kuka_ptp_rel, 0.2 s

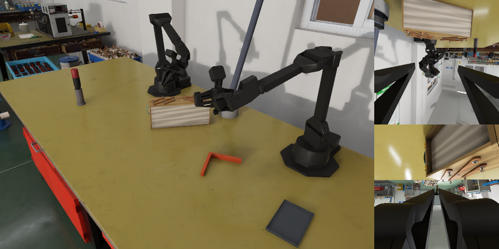R joints 81 -14 135 -71 61 110, 271 -200 178, 85 15 -50, -17 99 -1, 6. L joints 28 5 110 79 74 -113, 315 114 238, -29 -91 -28, 95 -31 2, 66. Camera 1002 781 664, -58 -64 -50, -74 67 1

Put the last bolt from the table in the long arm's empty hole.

R: PTP_REL {A1 2.38, A2 1.22, A3 1.06, A4 -8.69, A5 -4.67, A6 4.14}
R: GRIP(3.5)
